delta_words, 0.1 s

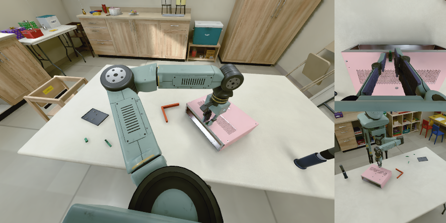R 210 456 338, -1 100 0, -47 0 88, 20. Base. Camera 581, 0 75 66, 100 0 0

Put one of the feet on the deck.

R down 7 B500500500
